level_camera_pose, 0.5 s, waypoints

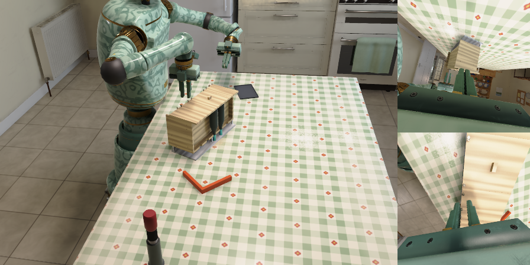R -80 742 1452, 0 100 0, 96 0 -28, 16. L 94 771 1795, -25 48 -84, 96 0 -28, 2. Base. Camera 1723, -2 54 84, 100 4 0
R480685613500600500596500472016 L524693699475548416596500472002 B500500500

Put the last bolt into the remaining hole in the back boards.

R504683653500600500596500472016 L523692698475548416596500472000
